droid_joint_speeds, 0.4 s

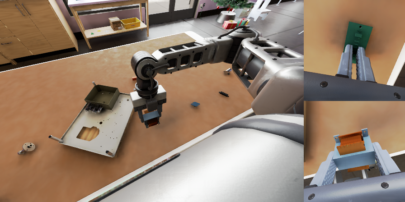R joints 78 40 -90 125 -90 89 91, 286 -110 866, -21 2 -98, -10 -100 0, 61. L joints 103 95 -134 61 -76 63 -133, 236 693 778, 0 1 -100, -99 11 0, 9. Torso joints 376. Base. Head -25 54. Camera 106 -31 1239, 53 -25 -81, -42 -91 0

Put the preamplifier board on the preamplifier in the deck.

[0.01, -0.73, 0.08, -0.36, -0.02, -0.06, 1.03, 0.57, 0.00, 0.00, 0.00, 0.00, 0.00, 0.00, 0.00, 0.94, -0.001, 0.000, 0.000, 0.000, 0.00, 0.00]
